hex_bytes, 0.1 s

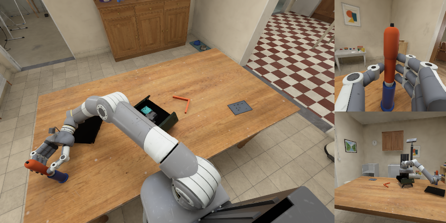R -534 631 180, -7 0 -100, -100 -3 7, 26, tips 0 -27 176, 30 23 179, 0 23 179, -30 23 179. Base. Camera 776, 0 79 62, 100 0 0

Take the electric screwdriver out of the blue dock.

800800800800800800EE380085D7E28007D67EB8007EA7EB8007E97EB800800800
